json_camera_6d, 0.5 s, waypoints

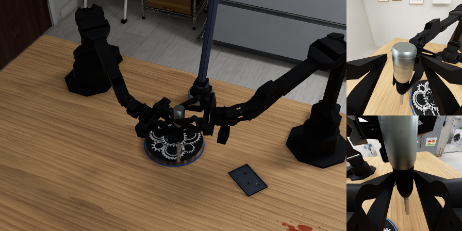R 18 44 1436, 84 48 -24, -51 59 -62, 30. L 17 -2 1395, -97 5 24, 15 -66 73, 60. Camera 1231, -1 -73 -68
{"right": {"position": [0.018, 0.044, 1.436], "rotation": [0.159, -0.647, -0.746, -0.514, 0.591, -0.622], "gripper": 0.030}, "left": {"position": [0.017, -0.002, 1.395], "rotation": [-0.198, -0.745, -0.637, 0.146, -0.665, 0.733], "gripper": 0.060}}

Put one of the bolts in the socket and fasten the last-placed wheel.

{"right": {"position": [0.018, 0.044, 1.436], "rotation": [0.160, -0.645, -0.747, -0.513, 0.592, -0.622], "gripper": 0.025}, "left": {"position": [0.074, 0.000, 1.388], "rotation": [-0.223, -0.757, -0.614, 0.168, -0.651, 0.741], "gripper": 0.065}}
